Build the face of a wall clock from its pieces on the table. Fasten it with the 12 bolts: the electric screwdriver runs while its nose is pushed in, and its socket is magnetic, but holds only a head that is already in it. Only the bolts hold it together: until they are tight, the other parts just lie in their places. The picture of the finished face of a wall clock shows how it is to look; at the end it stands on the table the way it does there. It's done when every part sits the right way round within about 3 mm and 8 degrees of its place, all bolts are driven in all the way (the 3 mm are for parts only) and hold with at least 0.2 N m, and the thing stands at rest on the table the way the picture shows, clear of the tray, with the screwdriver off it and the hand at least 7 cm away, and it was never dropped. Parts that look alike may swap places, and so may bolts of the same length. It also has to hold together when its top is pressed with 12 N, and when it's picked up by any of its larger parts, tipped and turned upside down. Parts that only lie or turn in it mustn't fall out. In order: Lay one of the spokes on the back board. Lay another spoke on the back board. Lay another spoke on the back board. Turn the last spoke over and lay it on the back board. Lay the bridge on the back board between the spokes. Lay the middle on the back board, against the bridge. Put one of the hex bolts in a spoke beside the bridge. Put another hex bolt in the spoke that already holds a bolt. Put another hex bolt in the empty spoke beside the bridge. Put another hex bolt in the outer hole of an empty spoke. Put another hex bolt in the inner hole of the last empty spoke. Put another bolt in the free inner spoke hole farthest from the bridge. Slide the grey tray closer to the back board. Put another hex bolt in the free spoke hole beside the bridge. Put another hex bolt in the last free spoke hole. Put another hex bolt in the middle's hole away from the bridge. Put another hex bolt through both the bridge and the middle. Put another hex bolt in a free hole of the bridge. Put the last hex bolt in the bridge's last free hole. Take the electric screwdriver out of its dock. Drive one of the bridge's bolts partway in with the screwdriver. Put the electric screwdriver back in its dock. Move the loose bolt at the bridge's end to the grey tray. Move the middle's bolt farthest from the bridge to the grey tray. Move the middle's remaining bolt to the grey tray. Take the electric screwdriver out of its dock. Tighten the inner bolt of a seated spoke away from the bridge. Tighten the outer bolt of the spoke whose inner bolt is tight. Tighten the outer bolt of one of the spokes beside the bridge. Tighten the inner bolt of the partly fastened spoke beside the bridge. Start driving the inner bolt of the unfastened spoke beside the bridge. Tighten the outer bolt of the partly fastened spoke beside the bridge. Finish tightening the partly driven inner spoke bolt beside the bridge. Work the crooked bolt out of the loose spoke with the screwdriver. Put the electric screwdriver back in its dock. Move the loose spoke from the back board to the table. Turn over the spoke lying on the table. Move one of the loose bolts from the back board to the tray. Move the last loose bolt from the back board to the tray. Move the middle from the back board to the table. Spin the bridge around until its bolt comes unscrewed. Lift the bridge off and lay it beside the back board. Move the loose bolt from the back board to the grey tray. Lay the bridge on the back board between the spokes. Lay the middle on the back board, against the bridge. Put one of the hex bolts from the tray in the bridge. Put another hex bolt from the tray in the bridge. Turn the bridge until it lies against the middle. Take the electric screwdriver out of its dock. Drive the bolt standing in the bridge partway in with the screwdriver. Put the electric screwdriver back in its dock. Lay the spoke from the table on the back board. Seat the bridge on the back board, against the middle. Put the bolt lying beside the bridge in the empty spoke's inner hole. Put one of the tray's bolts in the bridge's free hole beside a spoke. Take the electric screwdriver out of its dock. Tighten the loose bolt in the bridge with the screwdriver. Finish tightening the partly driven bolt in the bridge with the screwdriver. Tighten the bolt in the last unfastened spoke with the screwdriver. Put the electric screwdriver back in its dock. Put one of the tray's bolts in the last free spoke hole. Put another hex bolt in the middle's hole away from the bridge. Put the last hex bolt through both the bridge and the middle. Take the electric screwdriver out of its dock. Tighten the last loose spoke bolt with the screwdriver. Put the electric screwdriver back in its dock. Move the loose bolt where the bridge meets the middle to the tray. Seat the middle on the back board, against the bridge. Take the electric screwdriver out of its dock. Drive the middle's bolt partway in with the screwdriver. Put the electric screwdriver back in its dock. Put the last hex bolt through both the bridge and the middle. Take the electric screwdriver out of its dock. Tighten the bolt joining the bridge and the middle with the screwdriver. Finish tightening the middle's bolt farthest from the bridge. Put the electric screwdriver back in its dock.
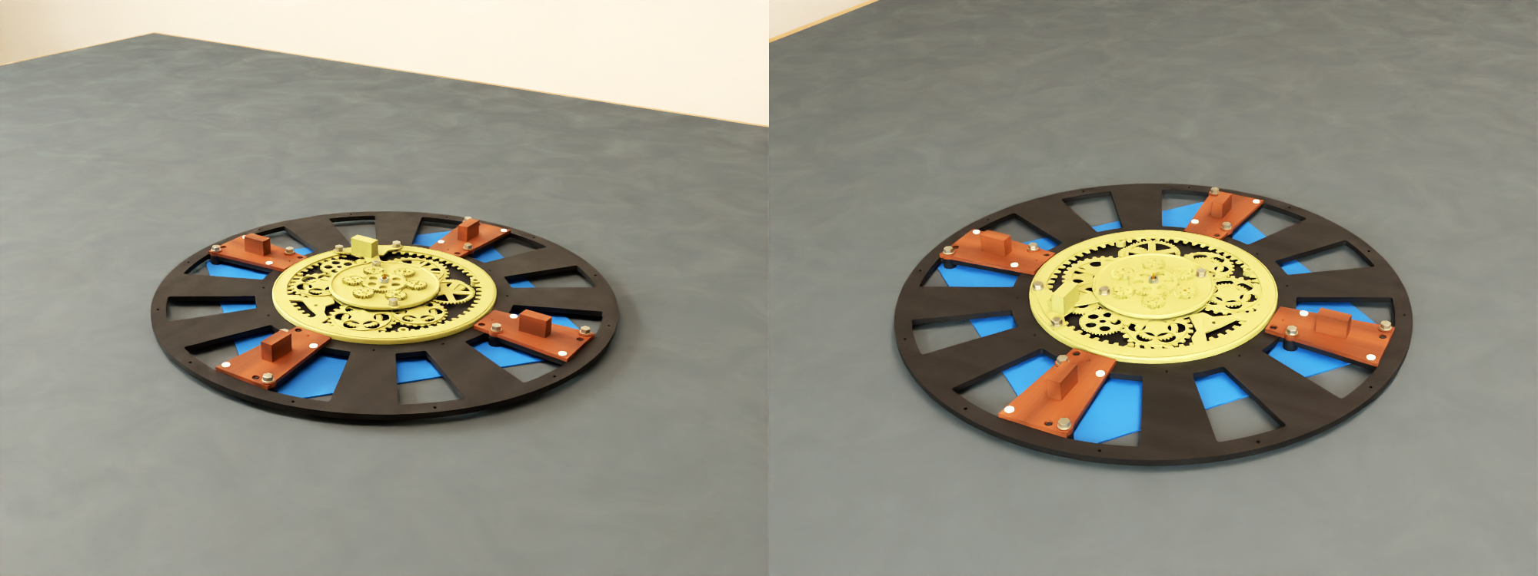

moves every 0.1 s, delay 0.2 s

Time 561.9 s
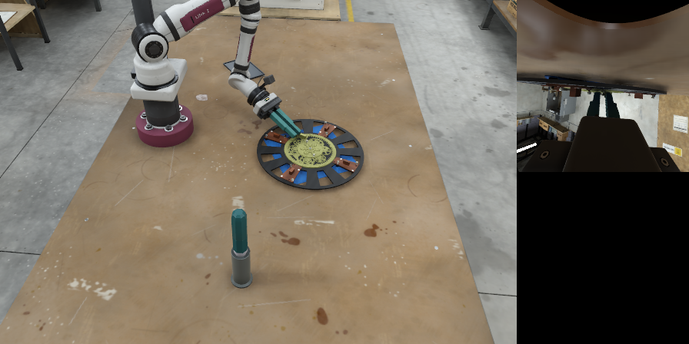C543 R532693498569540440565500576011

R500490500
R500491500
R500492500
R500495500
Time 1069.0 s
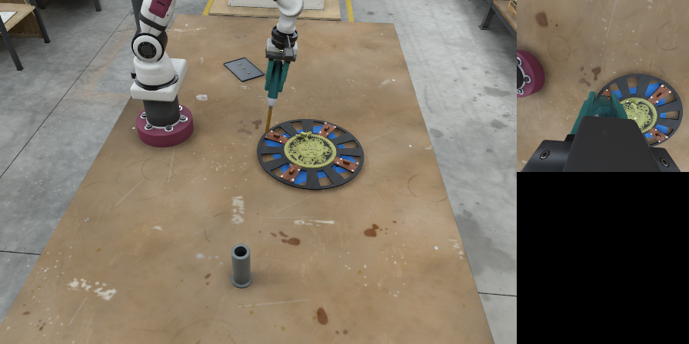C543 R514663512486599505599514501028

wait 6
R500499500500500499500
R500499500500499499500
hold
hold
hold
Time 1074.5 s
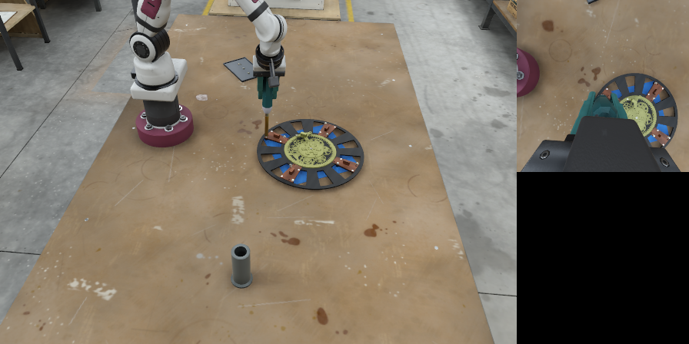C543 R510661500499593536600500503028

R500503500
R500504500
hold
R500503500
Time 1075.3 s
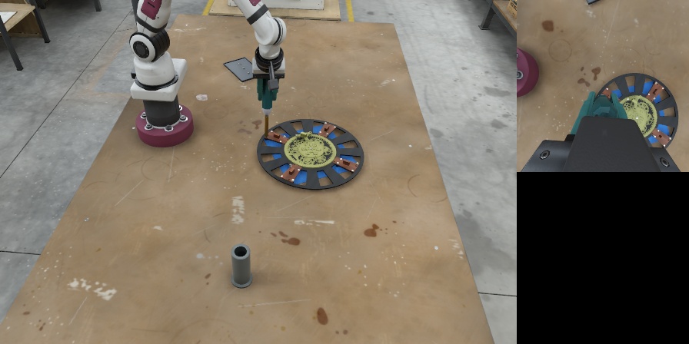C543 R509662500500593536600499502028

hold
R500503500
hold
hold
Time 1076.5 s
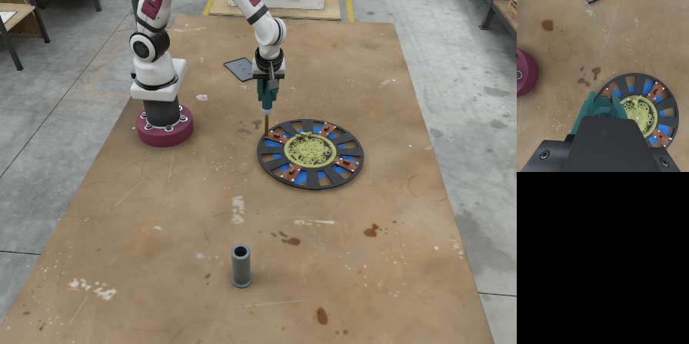C543 R509663500500593536600500502028

R500504500
hold
hold
hold
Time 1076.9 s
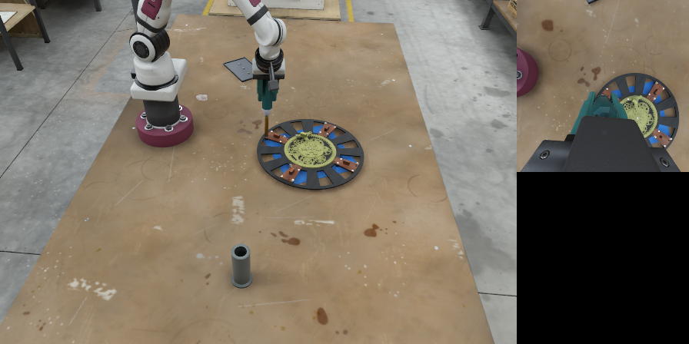C543 R509663500500593536600500502028

hold
R500503500
hold
R500504500
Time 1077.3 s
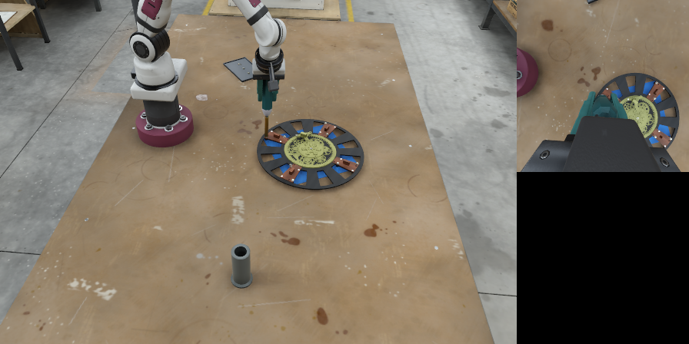C543 R509663500500593536600500502028

hold
hold
hold
hold
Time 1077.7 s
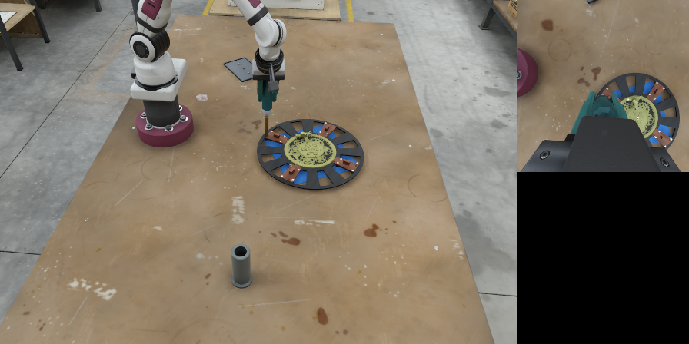C543 R509663500500593536600500502028

hold
hold
hold
R500504500
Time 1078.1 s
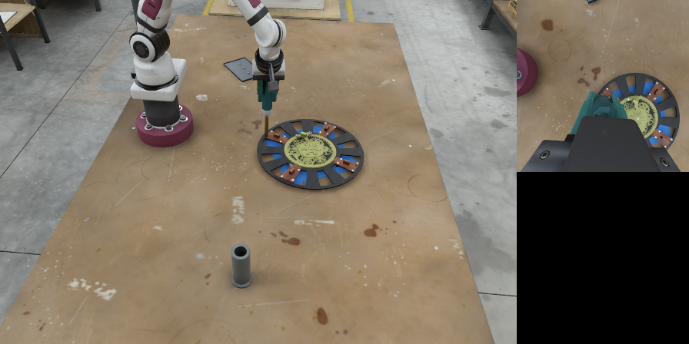C543 R509663500500593536600500502028

hold
hold
hold
hold
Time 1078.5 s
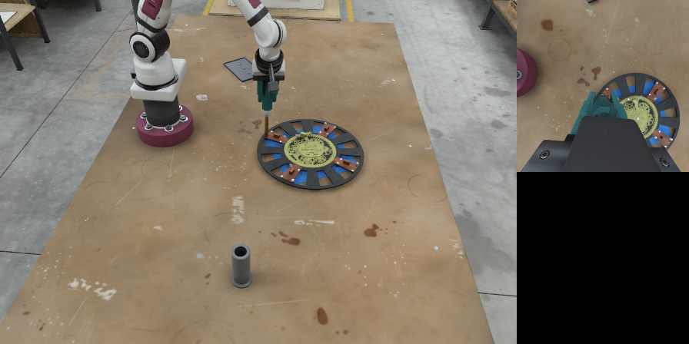C543 R509663500500593537600500502028

hold
hold
hold
hold
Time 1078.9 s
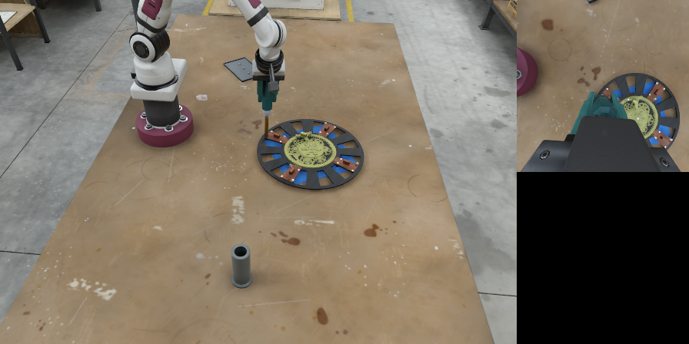C543 R509663500499593537600500503028

hold
hold
hold
hold
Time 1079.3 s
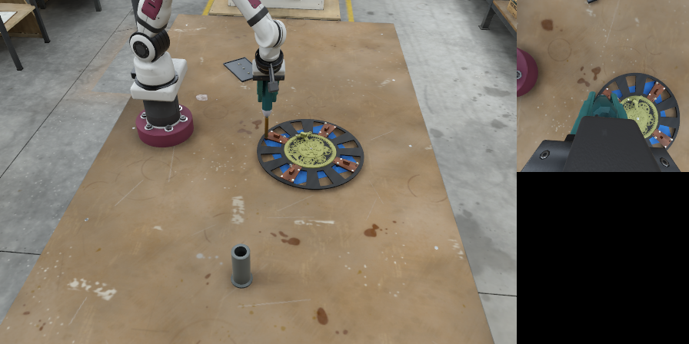C543 R509663500500593537600500503028

hold
hold
hold
hold
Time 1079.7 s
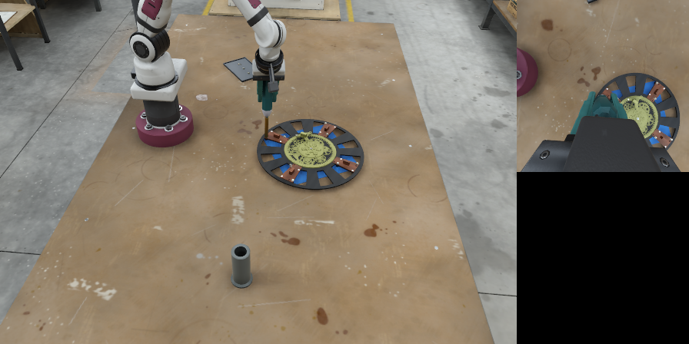C543 R509663500500593537600500503028

hold
hold
hold
hold
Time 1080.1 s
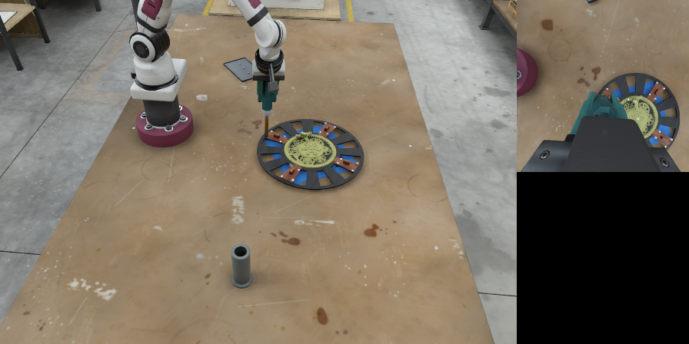C543 R509663500500593537600500503028

hold
hold
hold
hold
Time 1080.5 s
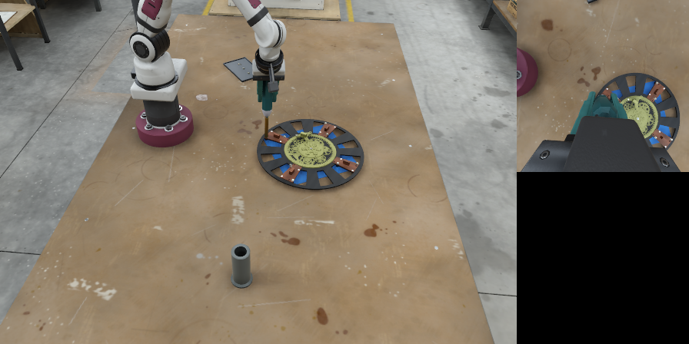C543 R509663500500593537600500502028

R500503501
R504502503497500504500
R510501506495500509500
R515502507494499513500
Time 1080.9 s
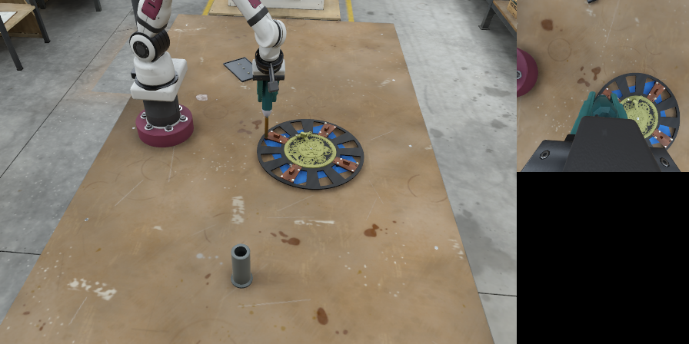C543 R510663500499593536600500502028

R517504508494500515500
R518506509493501516500
R517508509492501516500
R514509507494501513500
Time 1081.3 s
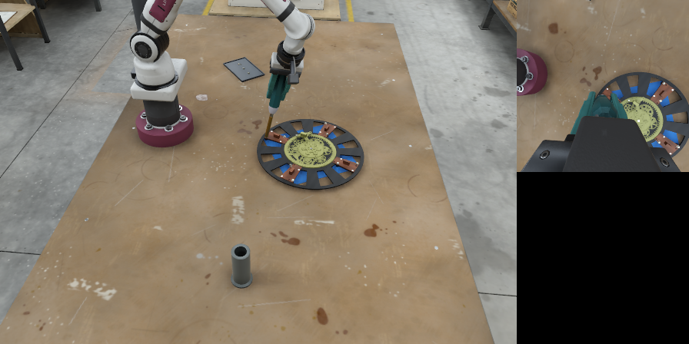C543 R516664503479594527598521503028

R511507505495501510500
R508504504497501506500
R504500502
R499493500502500496500
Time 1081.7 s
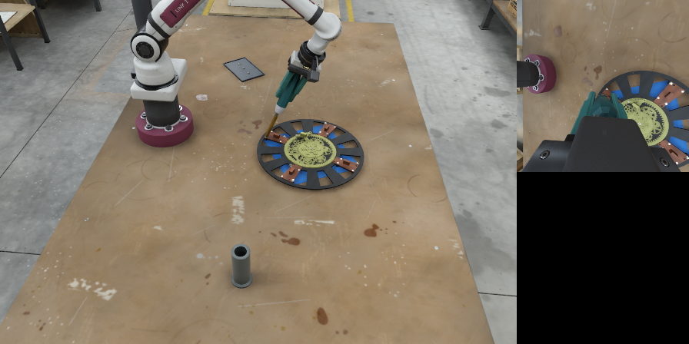C543 R522666506461590518592540499028

R497487499504500492500
R498485498504502490500
R501486497503504489500
R504488496505507484500
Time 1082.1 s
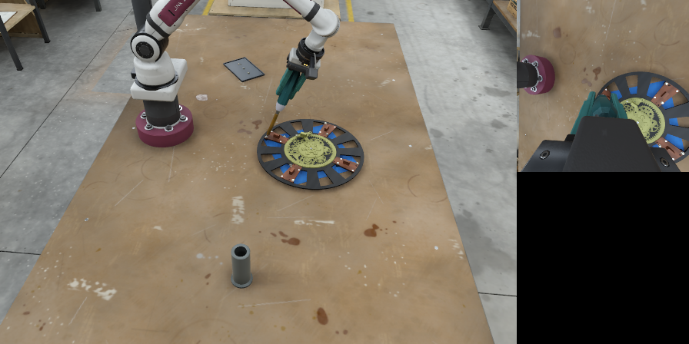C543 R522664506466592520594535500028

R506489494508509478500
R505492493507509480500
R503496494505506486500
R501499497502503493500
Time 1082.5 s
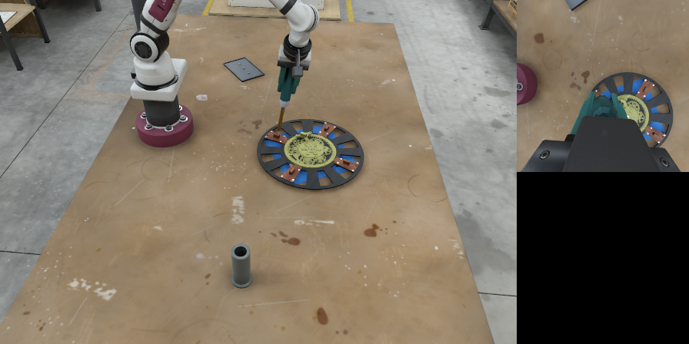C543 R523658504496595532599508491028

hold
hold
hold
hold
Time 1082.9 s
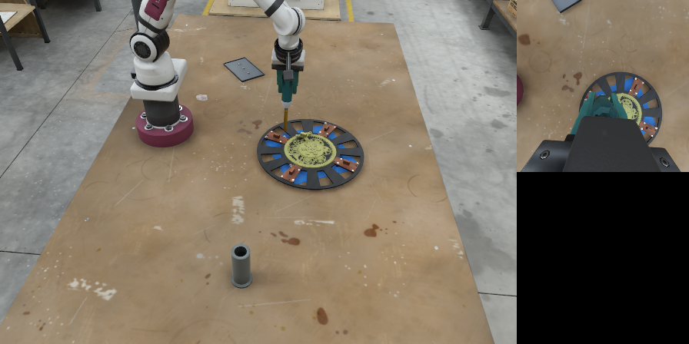C543 R524658503506594535599499487028

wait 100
R500500497
R499500495
R499502494
R499503494
R500503495
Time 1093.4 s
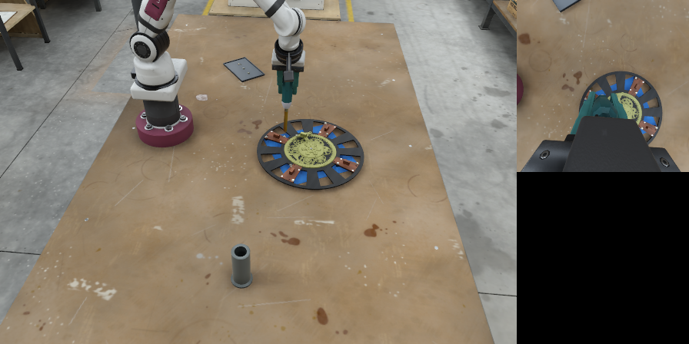C543 R524658502505594535599499487028

R500502497
hold
hold
hold
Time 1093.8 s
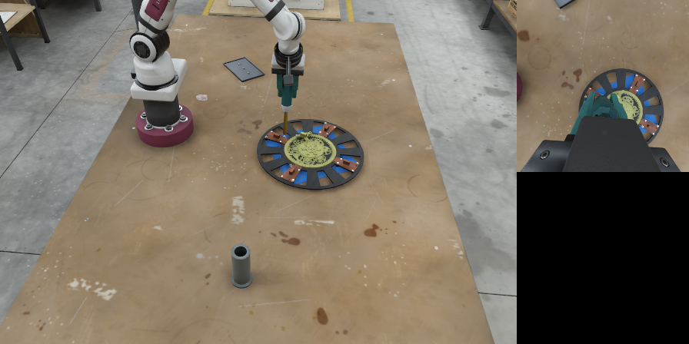C543 R524660500505593535599499487028

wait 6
R500501500
R500502500
R500503500
R500502500
R500501500
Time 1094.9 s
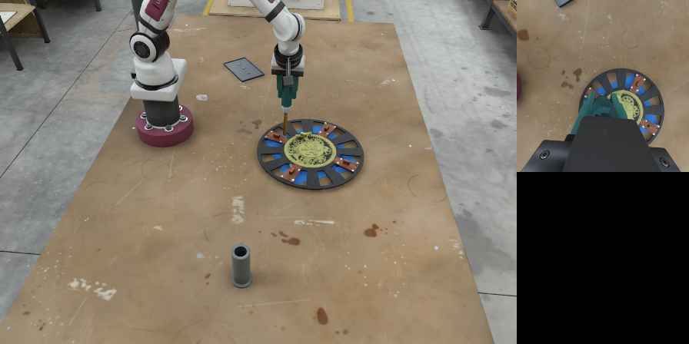C543 R524660500505594535599499487028

R500501500
R500502500
R500503500
hold
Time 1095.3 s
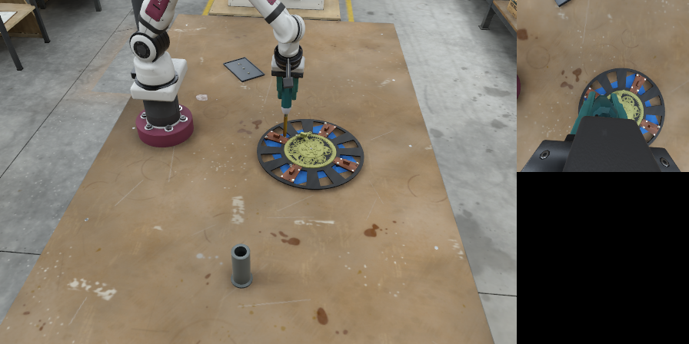C543 R524661500505594535599499487028

R500504500
hold
hold
R500503500
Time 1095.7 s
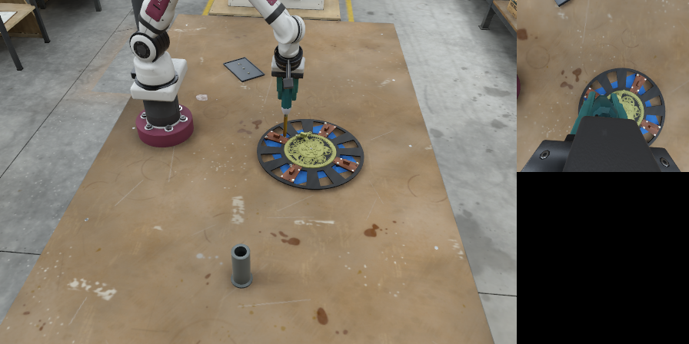C543 R524662500505594535599499487028

hold
hold
R500503500
hold
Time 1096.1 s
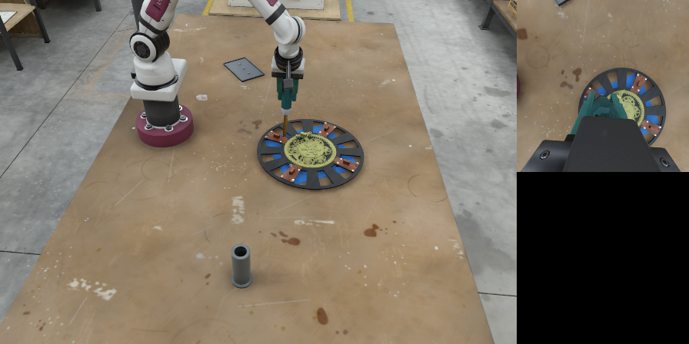C543 R524662500505594535599500487028

hold
R500503500
hold
hold
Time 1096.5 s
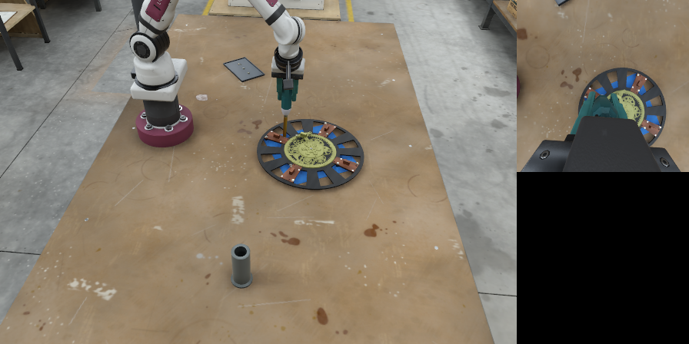C543 R524662500505594535599500487028

R500503500
hold
hold
hold
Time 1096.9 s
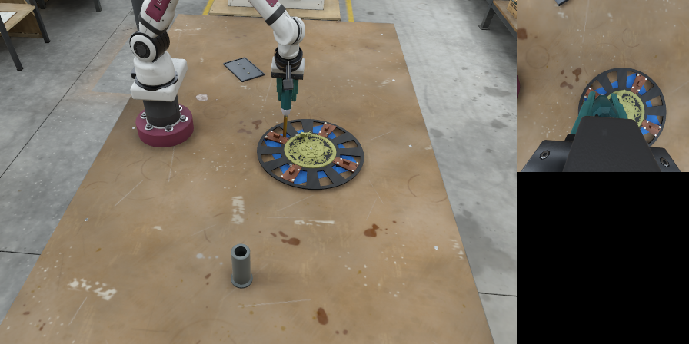C543 R524662500505594535599499487028

hold
hold
R500503500
R500504500
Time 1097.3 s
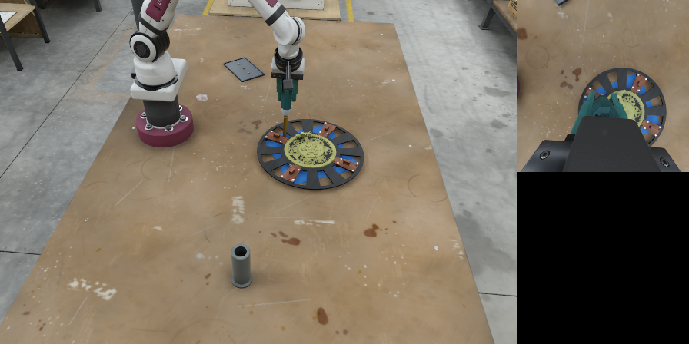C543 R524663500505594535599499487028

hold
R500504500
hold
hold
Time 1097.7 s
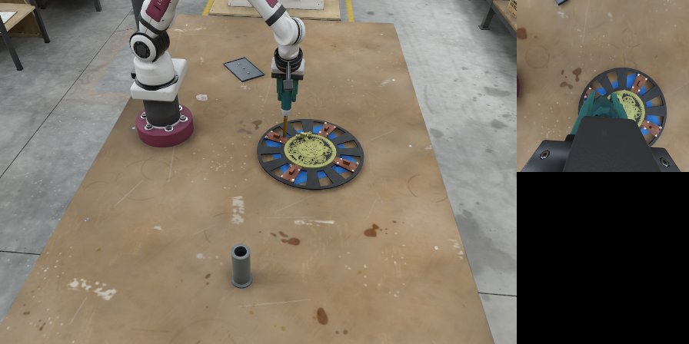C543 R524663500505594535599500487028

R500503500
R500504500
hold
hold
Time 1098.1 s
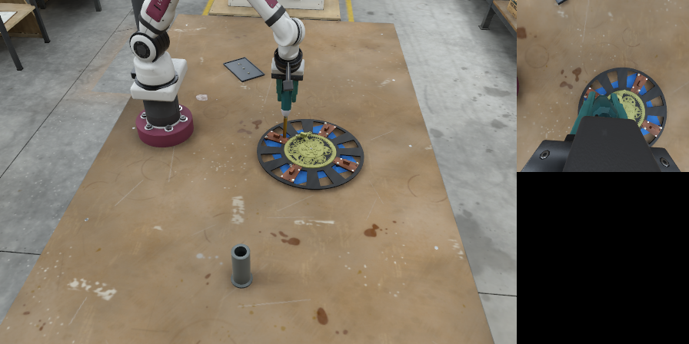C543 R523663500505594535599499487028

hold
hold
hold
hold
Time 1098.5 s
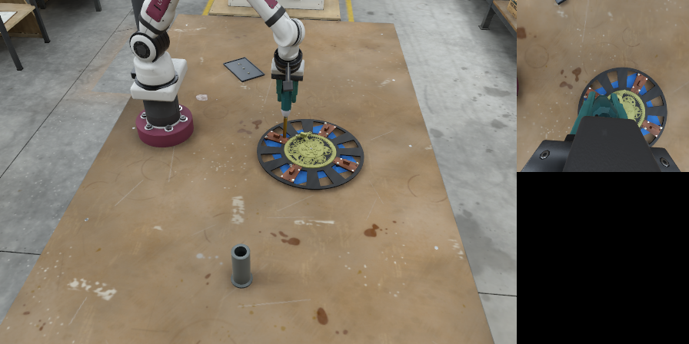C543 R523663500505594535599499487028

hold
hold
hold
hold
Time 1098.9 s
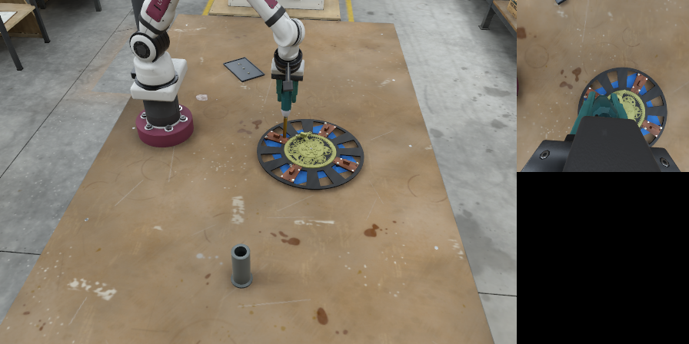C543 R523663500505594535599499487028

hold
hold
hold
hold
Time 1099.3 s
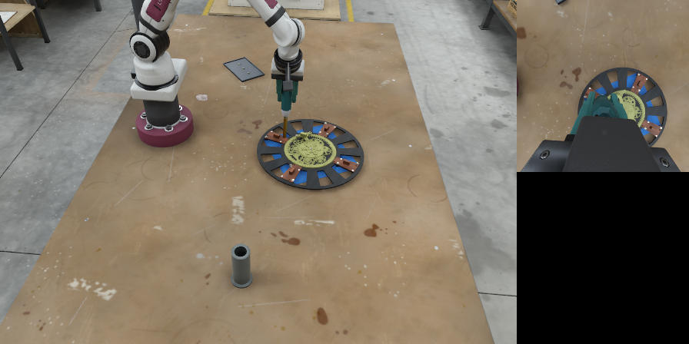C543 R523663500505594535599499487028

hold
hold
hold
hold
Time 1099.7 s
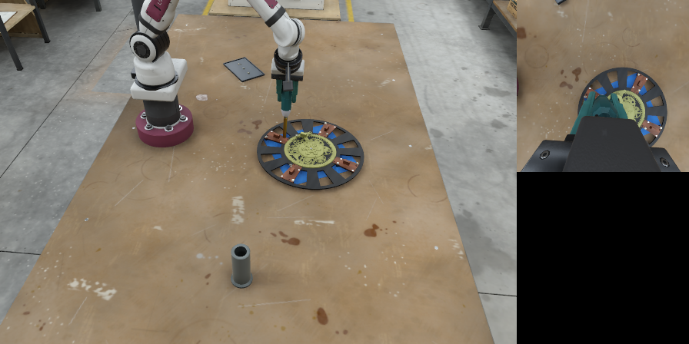C543 R523663500505594535599499487028

R500503500501500500500
R503501496504499502500
R506499491508499505500
R510500487512500509500
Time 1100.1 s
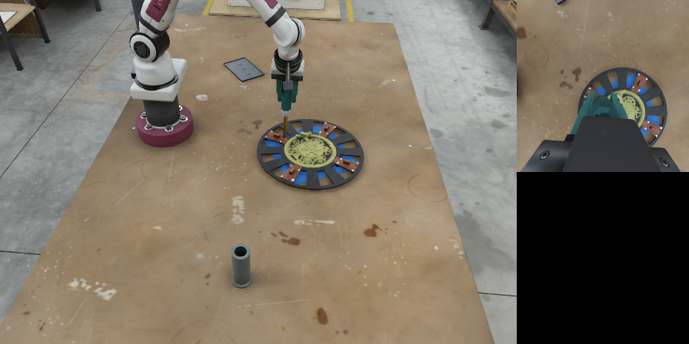C543 R524663500505593535599499487028

R512503486513501510500
R513505485514501511500
R513506484514500511500
R511506486512501509500
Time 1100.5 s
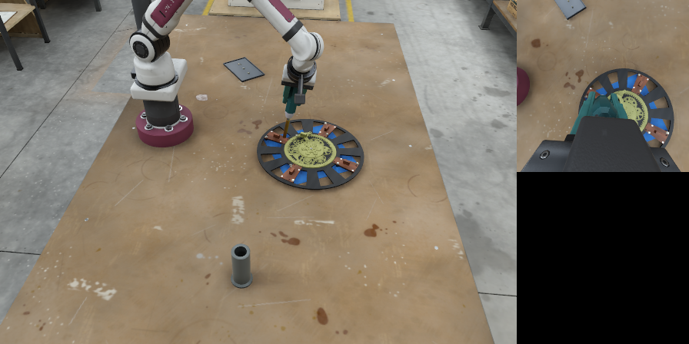C543 R527663496495588547599512489028

R509506490510501507500
R506504493506501504500
R503500497
R500494501497500497500
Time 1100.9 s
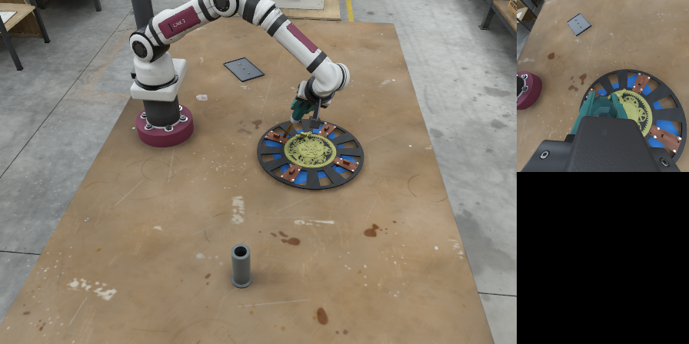C543 R532664489483576563595529492028

R498488503494500495500
R498488497494502496500
R498491489494505498500
R498492476492509498500
